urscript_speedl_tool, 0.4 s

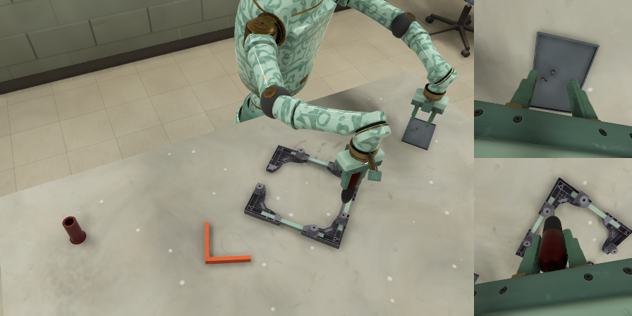R 311 867 674, -1 100 1, -93 0 -36, 32. L 687 1039 1099, 0 100 0, 86 0 -52, 46. Base. Camera 1086, 0 75 66, 100 0 0

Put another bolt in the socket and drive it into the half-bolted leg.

speedl(in_tool([-0.003, 0.000, 0.005, 0.00, 0.00, 0.00]), a=5) # right
rq_move(255) # right
speedl(in_tool([0.000, 0.000, 0.000, 0.00, 0.00, 0.00]), a=5) # left
rq_move(148) # left
set_base([0.000, 0.000, 0.000])
